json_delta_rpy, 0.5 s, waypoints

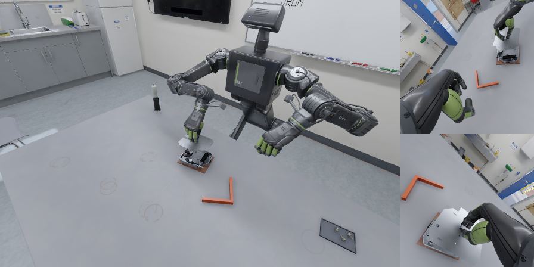R 490 -24 138, 2 1 -100, 98 19 2, 3, tips 15 37 124, 24 55 125, 6 55 126, -10 43 56, -22 42 51. L 461 304 243, -1 -1 -100, -82 57 0, 12, tips 17 -28 107, 17 -67 108, 6 -43 74, -10 -40 66, -21 -39 59. Base. Camera 993 422 714, -60 -50 -63, -65 76 2

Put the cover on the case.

{"right": {"position": {"x": -0.1, "y": 4.9, "z": -77.2}, "rotation": {"roll": 0.5, "pitch": -0.6, "yaw": 4.1}, "grip": 0.01, "thumb": {"thumb_x": 0.9, "thumb_y": 17.5, "thumb_z": -6.2}, "index": {"index_x": -2.4, "index_y": -9.2, "index_z": -3.8}, "middle": {"middle_x": -1.1, "middle_y": -8.4, "middle_z": -4.6}, "ring": {"ring_x": -0.1, "ring_y": 0.3, "ring_z": -0.3}, "little": {"little_x": 0.4, "little_y": 0.0, "little_z": 0.1}}, "left": {"position": {"x": -0.3, "y": -1.2, "z": 0.5}, "grip": 0.12, "thumb": {"thumb_x": 0.4, "thumb_y": 0.4, "thumb_z": 0.2}, "index": {"index_x": 0.6, "index_y": 0.3, "index_z": 0.0}, "middle": {"middle_x": 0.0, "middle_y": -0.2, "middle_z": -0.8}, "ring": {"ring_x": 0.0, "ring_y": 0.0, "ring_z": 0.1}, "little": {"little_x": 0.2, "little_y": 0.0, "little_z": 0.0}}, "base": {"forward": 0.4, "left": -0.4, "turn_left": 0.0}}
